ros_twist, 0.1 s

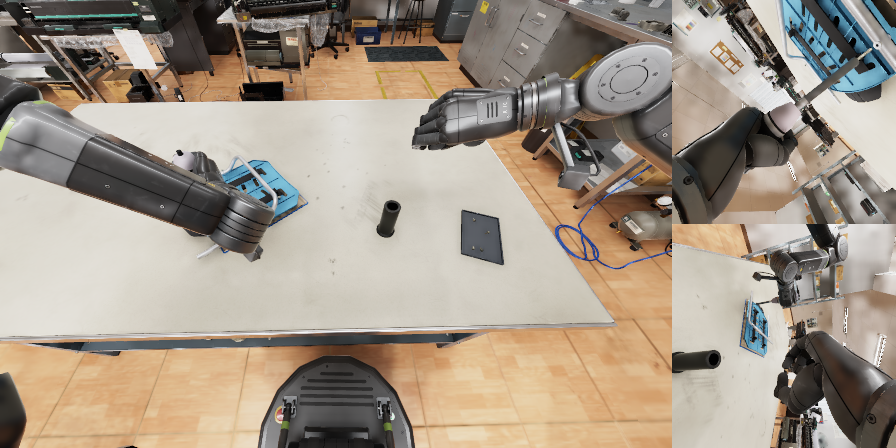R 516 -156 1006, 57 34 -74, -27 94 22, 0, tips 18 36 107, 18 58 108, 7 44 74, -10 40 66, -21 39 59. L 460 317 959, 8 99 -8, -99 9 12, 0, tips 36 -63 103, 20 -35 71, 5 -34 71, -9 -30 65, -21 -29 65. Base. Camera 155 0 1255, 59 1 -81, 1 -100 0

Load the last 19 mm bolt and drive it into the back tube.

right_twist: {linear: {x: 0.000, y: 0.000, z: 0.000}, angular: {x: 0.00, y: 0.00, z: 0.00}}
right_gripper: {position: 0.000}
right_thumb: {thumb_x: 0.000, thumb_y: 0.000, thumb_z: 0.000}
right_index: {index_x: 0.000, index_y: 0.000, index_z: 0.000}
right_middle: {middle_x: 0.000, middle_y: 0.000, middle_z: 0.000}
right_ring: {ring_x: 0.000, ring_y: 0.000, ring_z: 0.000}
right_little: {little_x: 0.000, little_y: 0.000, little_z: 0.000}
left_twist: {linear: {x: -0.007, y: -0.004, z: 0.000}, angular: {x: 0.00, y: 0.00, z: 0.00}}
left_gripper: {position: 0.000}
left_thumb: {thumb_x: 0.000, thumb_y: 0.000, thumb_z: 0.000}
left_index: {index_x: 0.000, index_y: 0.000, index_z: 0.000}
left_middle: {middle_x: 0.000, middle_y: 0.000, middle_z: 0.000}
left_ring: {ring_x: 0.000, ring_y: 0.000, ring_z: 0.000}
left_little: {little_x: 0.000, little_y: 0.000, little_z: 0.000}
cmd_vel: {linear: {x: 0.000, y: 0.000}, angular: {z: 0.00}}
